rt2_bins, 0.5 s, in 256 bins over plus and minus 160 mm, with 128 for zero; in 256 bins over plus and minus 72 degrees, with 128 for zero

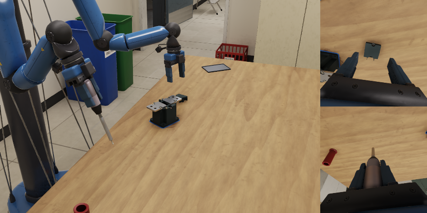R 439 -269 273, 41 0 -91, 0 100 1, 35. L 507 355 114, 10 -5 -99, 43 91 0, 75. Base. Camera 969 -1082 737, -32 83 -46, 94 35 -2

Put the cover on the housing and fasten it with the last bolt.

0 128 128 128 128 128 128 183 149 115 89 129 127 127 53 128 128 128
